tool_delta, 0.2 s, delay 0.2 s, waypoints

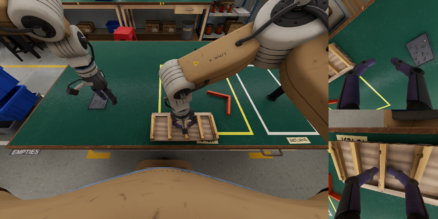R 98 481 218, 24 97 1, -97 24 -1, 21, tips 0 -20 146, 0 18 146. L -240 375 290, 0 100 0, -87 0 50, 35, tips 0 26 146, 0 -26 146. Base. Head 0 57. Camera 517, 0 84 54, 100 0 0

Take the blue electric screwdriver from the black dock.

R500498492499500500513t500494500i500508500 L500500500500500501501t500500500i500501500 B500500500
